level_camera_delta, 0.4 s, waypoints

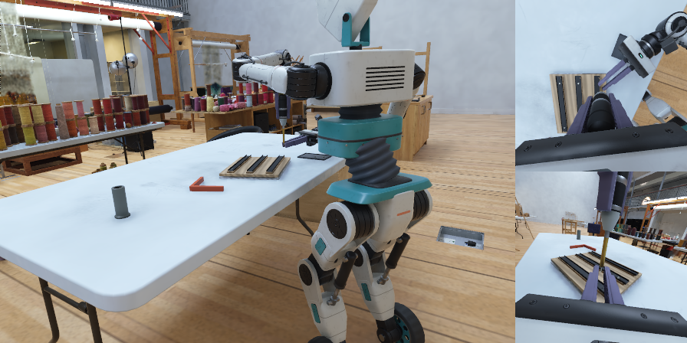R 119 317 1616, -87 15 -46, -47 0 88, 13. L 109 184 1611, 0 100 -1, 99 0 -10, 37. Base. Camera 409, -1 26 96, 100 5 0

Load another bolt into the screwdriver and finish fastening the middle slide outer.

R506500502500500499501 L500498500500500500473 B500500500
